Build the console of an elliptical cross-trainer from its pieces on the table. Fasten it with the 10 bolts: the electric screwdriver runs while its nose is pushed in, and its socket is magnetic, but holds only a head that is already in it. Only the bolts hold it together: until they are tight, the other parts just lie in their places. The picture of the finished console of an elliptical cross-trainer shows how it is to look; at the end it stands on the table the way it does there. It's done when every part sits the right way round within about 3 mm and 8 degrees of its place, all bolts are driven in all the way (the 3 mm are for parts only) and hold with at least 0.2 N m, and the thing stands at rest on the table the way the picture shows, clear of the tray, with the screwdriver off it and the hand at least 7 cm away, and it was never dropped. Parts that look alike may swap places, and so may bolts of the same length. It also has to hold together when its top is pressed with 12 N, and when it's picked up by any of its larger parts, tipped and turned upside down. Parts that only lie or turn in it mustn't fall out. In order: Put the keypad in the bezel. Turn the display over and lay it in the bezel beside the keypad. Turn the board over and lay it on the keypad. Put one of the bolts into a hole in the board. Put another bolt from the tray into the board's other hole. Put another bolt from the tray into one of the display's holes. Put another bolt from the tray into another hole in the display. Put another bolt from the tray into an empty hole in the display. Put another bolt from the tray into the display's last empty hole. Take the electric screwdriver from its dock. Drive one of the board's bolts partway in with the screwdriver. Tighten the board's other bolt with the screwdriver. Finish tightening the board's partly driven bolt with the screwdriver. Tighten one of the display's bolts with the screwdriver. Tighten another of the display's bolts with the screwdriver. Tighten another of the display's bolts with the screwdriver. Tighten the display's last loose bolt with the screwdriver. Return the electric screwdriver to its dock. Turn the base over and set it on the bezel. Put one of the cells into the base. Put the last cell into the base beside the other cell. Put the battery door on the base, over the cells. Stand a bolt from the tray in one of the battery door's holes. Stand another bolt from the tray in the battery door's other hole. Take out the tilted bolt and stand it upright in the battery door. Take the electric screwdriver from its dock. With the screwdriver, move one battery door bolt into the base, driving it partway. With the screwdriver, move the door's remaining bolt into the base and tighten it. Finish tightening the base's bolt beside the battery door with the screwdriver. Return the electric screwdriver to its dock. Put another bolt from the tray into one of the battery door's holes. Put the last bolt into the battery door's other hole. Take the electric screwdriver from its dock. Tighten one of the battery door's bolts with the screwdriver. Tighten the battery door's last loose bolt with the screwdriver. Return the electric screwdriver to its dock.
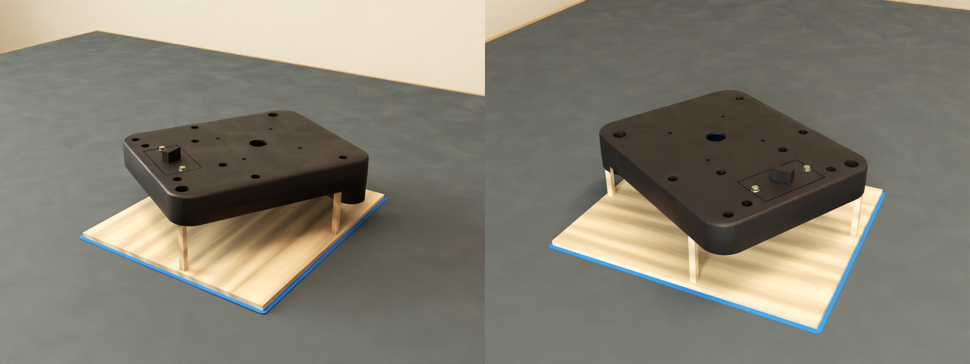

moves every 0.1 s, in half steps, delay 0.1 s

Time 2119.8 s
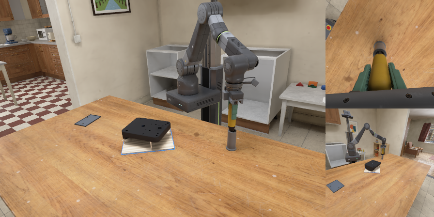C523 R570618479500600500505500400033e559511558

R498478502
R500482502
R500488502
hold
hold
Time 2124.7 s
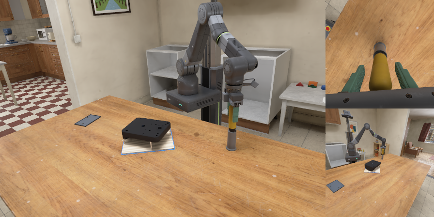C523 R570620479501600500505500400059e559512557

R500498502
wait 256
R500490502
R500462502
R500434502
R499412504
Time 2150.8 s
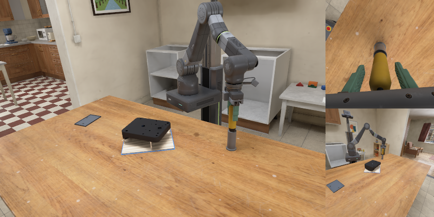C523 R570617479501600500505500400059e559510559

R493410505500504500460
R476438514500514500460
R454476525502524500460
R436504537502528500500
R425516543500530502470
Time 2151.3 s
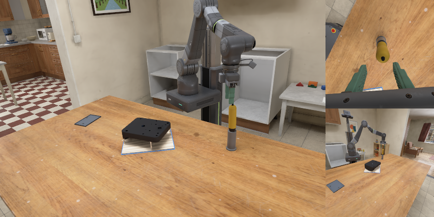C523 R565599482501600500495500400041e554503567

R415516550500530502500
R413514553502530500500
R409514553502528500500
R407512550500528502500
R407510550500528502500
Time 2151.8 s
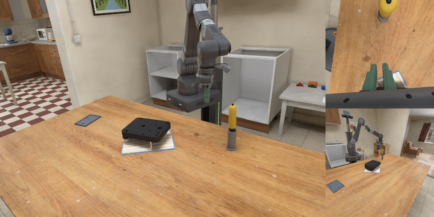C523 R541604495501600501467501406011e544497574

R407508550502530500500
R409508551502530500500
R411508551500530502500
R413510549502530502500
R414510545502530500500
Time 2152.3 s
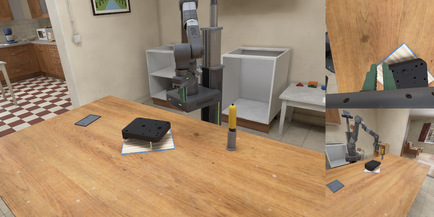C523 R516607509500600501441501419011e534494581

R414510547502530500500
R411508551500530502500
R413508551500530502500
R415510552502530502500
R413512551502530502500
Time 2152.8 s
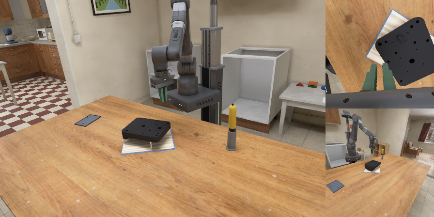C523 R491610522501600502420502440011e525493584

R413512549502530500500
R412516549502530500500
R412516547502530502500
R413510549500530502500
R415508554500530502500
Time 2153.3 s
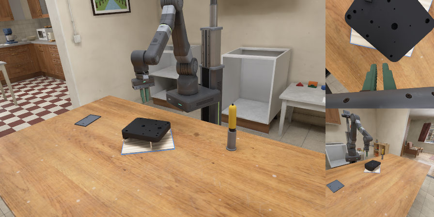C523 R467614535501600503406502466011e513494585

R417508554502530502500
R417510550502530500500
R414510547502530500500
R412508549502532502500
R413510549502532502500
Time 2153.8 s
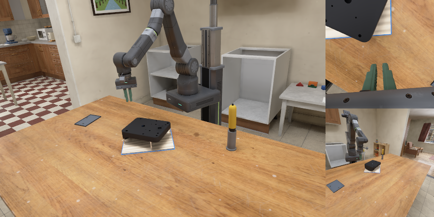C523 R443617549502600503400503494011e500498586

R415510550502530502500
R415510554500530500500
R412510557500530500500
R411512553502530502500
R412512549502530502500
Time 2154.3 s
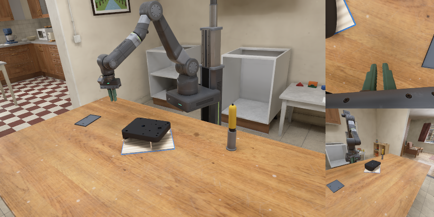C523 R418620563503600503403503524011e484504589

R412510547502530500500
R413510549502530500500
R417510550502530502500
R419512550502530502500
R420516546500530502500
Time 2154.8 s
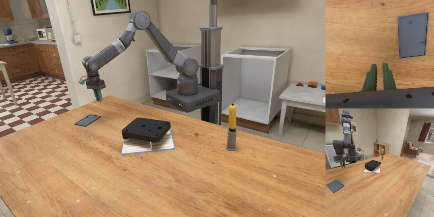C523 R393623577504600504414502551011e467515592

R420524544500532500500
R425540543502532500500
R431560540502532502500
R446572534502532502500
R459574528502530500500
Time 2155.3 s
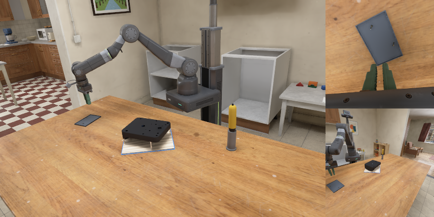C523 R371633589505600503434501575011e450532596

R469564519502526500500
R476550510500518502500
R485532504500512502500
R493516503
R498504502500502502500
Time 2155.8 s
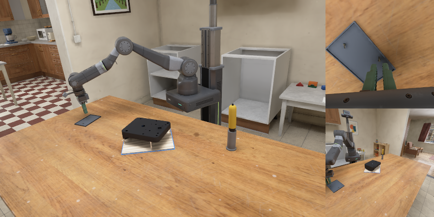C523 R362650594506600503452501587011e440548598

hold
hold
hold
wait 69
R504502499500506500500
R508510499499516504500
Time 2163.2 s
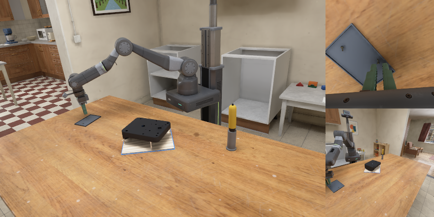C523 R362650594506600503452500588011e440548598

R512516500497522506500
R512514500497526508500
R510514500497524508500
R508514499497516506500
R506516501500510502500
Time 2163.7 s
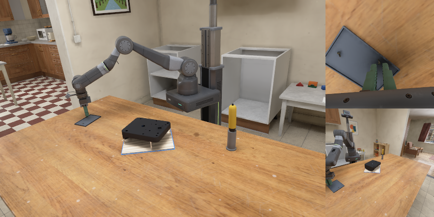C523 R364655594501600500471501596011e441546598

R504516503
R502512502
hold
hold
R502498498500500502497
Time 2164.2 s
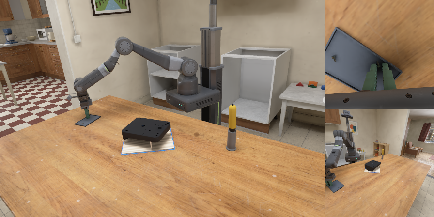C523 R364658594500600499475501597011e440547598

hold
R502498500500500500506
hold
R502498500500500500497
hold
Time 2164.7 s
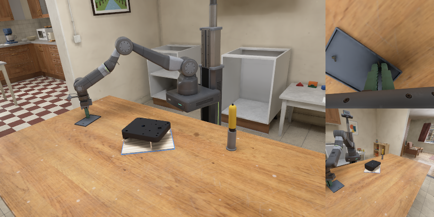C523 R364658594500600499475501597007e441547598

hold
R502498500500500500506
hold
hold
hold
hold
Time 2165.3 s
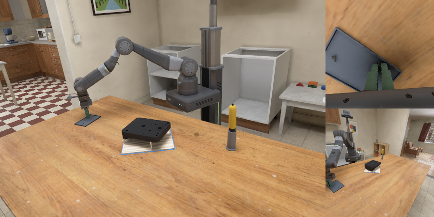C523 R364658594500600499475501597006e441547598

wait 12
R502492498
R505484497
R505484495
R505498495
R505508495
R505510497
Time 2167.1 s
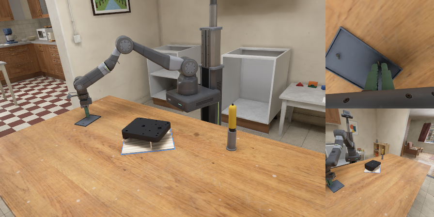C523 R365657593500600499475501597006e441546598

R504506499500500500514
R502502500500500500505
R502498500
hold
R502498498500500500497
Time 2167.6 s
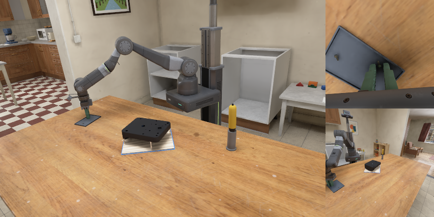C523 R365658593500600499475501597020e441547598

hold
R502498500
R502496500500500502497
hold
R502498500500500500500
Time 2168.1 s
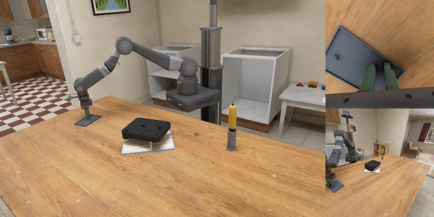C523 R365658593500600499475501597017e441547598

hold
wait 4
R502498498500500500503
hold
R502498500
hold
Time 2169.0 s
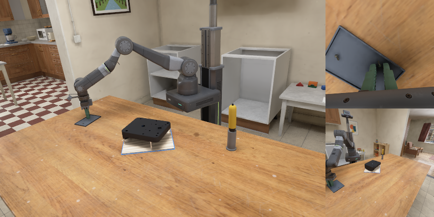C523 R365658593500600499475501597015e441547598

R502498500500500500497
hold
hold
R502498500500500500497
hold
hold
